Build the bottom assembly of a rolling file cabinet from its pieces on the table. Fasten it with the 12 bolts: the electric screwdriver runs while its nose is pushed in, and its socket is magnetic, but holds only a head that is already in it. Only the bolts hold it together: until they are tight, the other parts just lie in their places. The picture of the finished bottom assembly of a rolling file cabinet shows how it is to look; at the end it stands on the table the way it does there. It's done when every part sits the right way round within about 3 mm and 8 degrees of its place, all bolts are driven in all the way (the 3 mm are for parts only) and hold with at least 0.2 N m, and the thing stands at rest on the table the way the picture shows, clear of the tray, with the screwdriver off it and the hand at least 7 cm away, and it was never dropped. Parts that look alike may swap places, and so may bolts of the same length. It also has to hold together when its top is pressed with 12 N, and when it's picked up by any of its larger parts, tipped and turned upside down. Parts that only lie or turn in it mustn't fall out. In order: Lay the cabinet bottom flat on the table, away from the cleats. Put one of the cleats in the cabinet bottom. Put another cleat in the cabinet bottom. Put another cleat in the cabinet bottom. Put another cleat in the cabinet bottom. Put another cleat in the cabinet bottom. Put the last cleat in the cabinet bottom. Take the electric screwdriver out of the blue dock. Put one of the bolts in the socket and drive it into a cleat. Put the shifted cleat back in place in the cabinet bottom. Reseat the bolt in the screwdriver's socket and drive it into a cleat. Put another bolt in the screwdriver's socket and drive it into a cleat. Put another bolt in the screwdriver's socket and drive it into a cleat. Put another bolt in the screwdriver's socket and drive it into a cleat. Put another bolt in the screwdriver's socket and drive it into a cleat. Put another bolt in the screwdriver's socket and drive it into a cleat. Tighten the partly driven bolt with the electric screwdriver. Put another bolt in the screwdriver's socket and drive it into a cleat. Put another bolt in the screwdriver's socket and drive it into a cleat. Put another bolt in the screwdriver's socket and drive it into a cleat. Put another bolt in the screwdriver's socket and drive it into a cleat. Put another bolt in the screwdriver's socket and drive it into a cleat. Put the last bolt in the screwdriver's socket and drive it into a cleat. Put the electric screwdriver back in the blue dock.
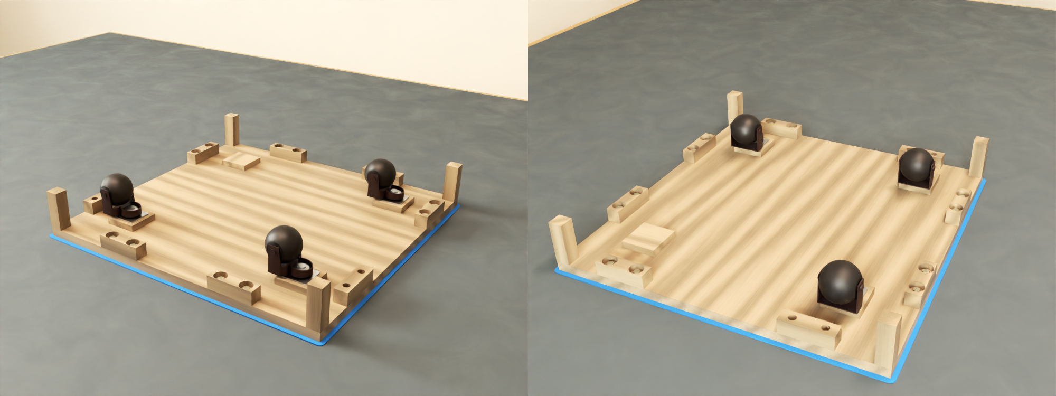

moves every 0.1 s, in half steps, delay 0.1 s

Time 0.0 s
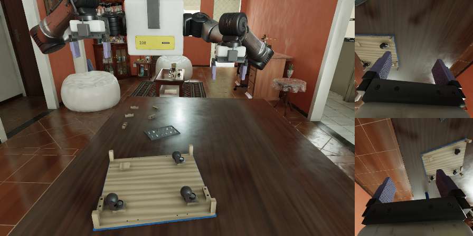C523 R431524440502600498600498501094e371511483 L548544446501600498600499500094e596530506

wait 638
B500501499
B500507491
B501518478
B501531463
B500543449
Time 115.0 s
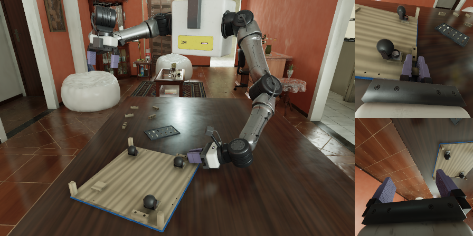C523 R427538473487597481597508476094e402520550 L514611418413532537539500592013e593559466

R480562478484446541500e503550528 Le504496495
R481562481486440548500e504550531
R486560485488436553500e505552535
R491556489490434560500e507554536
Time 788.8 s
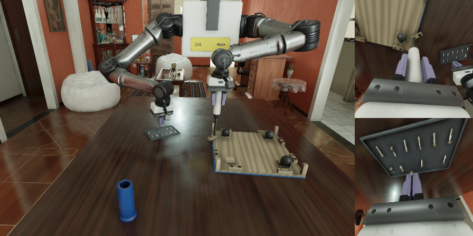C523 R483608488487597521412498453002e420550524 L546574465498600502400498500029e624507472

hold
hold
hold
hold
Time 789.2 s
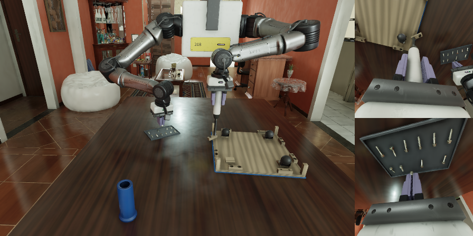C523 R483608488487597521412498453002e420550524 L546574465498600502400498500029e624506472

hold
hold
hold
hold
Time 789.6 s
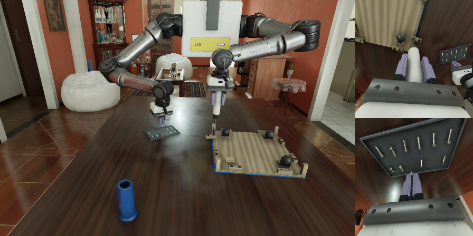C523 R483608488487597521412498453002e420550524 L546574465497600502400497500029e624507472

hold
hold
hold
L503508503
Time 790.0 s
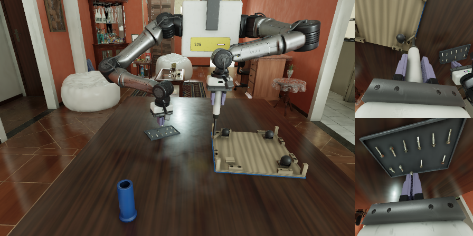C523 R483608488487597521412498453002e420551524 L546574465497600502400497500029e624507472

L502504501
hold
hold
hold
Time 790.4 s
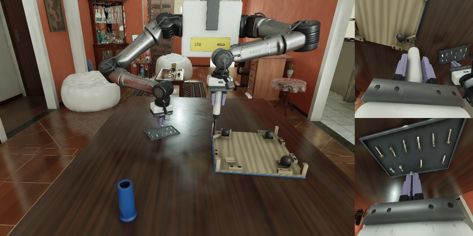C523 R483608488487597521412498453002e420550524 L546574465497600503400497499030e624507472

hold
L503508503
L503506503
Le496494499
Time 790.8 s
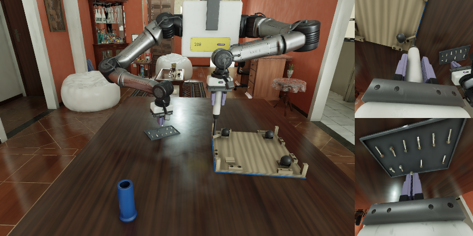C523 R483608488487597521412498453002e420550524 L546574465497600502400497499029e624507472

L503500503
L503492503
L503482503
L504474501
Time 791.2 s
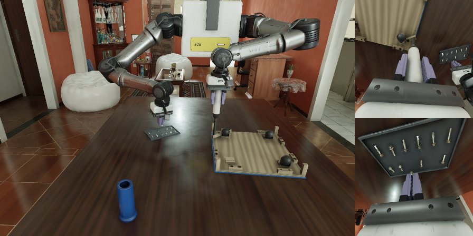C523 R483608488487597521412498453002e420550524 L546573465498600502400498500030e623505472

L500468500
L498468499
L499476502
hold
